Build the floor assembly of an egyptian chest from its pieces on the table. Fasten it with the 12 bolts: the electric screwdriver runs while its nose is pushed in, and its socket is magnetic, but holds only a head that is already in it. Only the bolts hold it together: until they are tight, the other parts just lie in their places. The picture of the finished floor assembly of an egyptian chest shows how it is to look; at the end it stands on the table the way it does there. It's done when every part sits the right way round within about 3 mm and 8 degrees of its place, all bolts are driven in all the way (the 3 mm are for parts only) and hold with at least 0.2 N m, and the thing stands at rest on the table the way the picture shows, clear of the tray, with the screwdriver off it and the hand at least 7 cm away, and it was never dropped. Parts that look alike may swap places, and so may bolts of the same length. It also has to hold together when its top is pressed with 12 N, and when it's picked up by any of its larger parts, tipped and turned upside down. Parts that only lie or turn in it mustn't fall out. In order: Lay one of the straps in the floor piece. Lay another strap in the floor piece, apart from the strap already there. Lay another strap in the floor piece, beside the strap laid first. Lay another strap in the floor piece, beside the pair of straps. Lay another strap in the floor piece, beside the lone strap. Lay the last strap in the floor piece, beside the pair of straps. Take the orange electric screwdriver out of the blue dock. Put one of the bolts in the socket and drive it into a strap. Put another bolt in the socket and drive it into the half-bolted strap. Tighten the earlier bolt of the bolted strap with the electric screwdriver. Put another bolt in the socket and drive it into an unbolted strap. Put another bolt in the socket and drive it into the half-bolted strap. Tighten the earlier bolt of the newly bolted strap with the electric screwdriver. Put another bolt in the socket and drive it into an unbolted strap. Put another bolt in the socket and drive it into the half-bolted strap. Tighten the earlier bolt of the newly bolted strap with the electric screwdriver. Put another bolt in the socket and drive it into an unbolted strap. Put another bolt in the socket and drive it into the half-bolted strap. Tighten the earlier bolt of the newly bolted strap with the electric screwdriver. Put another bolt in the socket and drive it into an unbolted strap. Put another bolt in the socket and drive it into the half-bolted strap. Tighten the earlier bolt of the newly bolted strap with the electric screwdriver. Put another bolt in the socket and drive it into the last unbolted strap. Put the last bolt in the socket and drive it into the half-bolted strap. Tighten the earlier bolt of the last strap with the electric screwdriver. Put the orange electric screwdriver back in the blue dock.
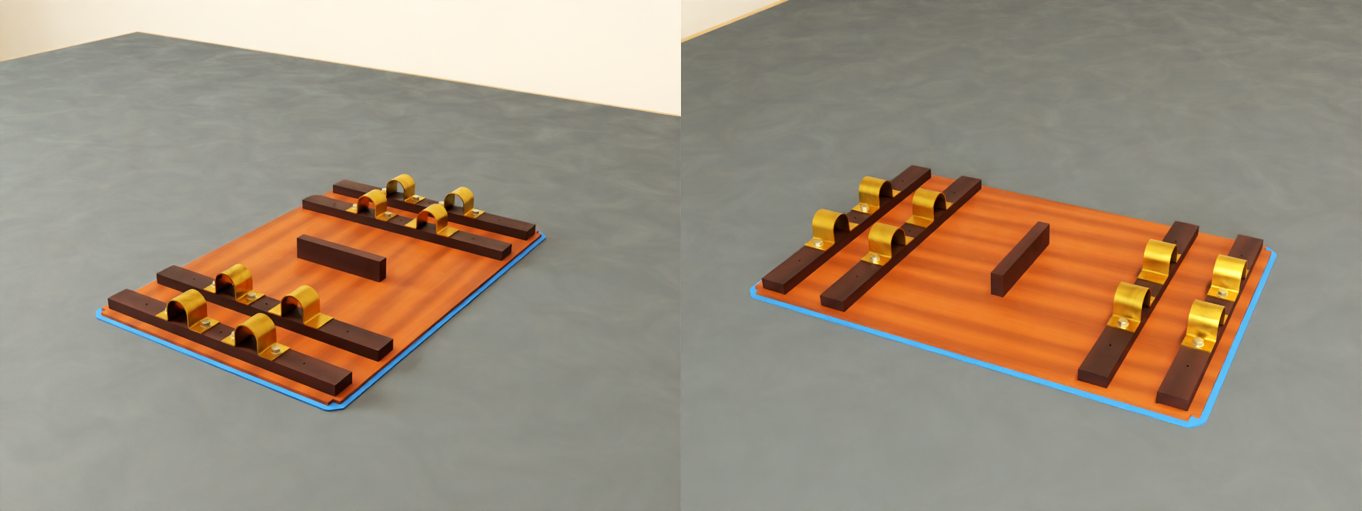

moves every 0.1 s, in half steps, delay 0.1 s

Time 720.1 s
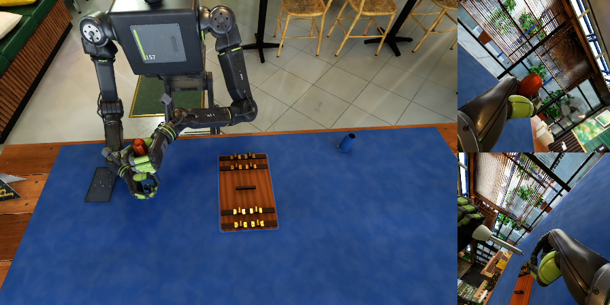C557 R437675329600494495495501400000t518539605i519553607m507544569r490541560l478540554e367683427 L427626324412492454453513587000t535436602i520463568m505464568r491468564l478470562e512669406

R479494501498494518500m499500502r500500502l500500502 L591504488501494499500
R483494500499492525500r500500502 L598508495503492497500
R486492500499490531500m500500502r500500502l501500502 L598514501503492497500e568490540
R486490500498490532500m500500502r500500502 L594518512501492499500e565492548
